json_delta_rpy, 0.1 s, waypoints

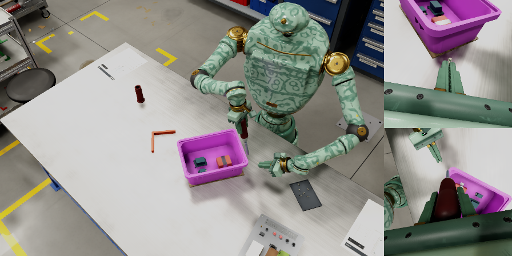R 500 -28 332, 0 20 -98, 98 -18 -3, 35. L 479 72 84, -1 -84 -54, -100 0 0, 2. Base. Camera 1448 301 1521, -55 -34 -76, -47 88 -6

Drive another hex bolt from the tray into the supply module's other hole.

{"right": {"position": {"x": -16.6, "y": 42.1, "z": -35.0}, "rotation": {"roll": 0.6, "pitch": -0.2, "yaw": 0.9}, "grip": 0.20}, "left": {"position": {"x": -0.1, "y": 0.1, "z": -0.3}, "rotation": {"roll": 0.1, "pitch": -0.3, "yaw": -0.3}, "grip": 0.00}, "base": {"forward": 0.1, "left": 0.7, "turn_left": 0.0}}
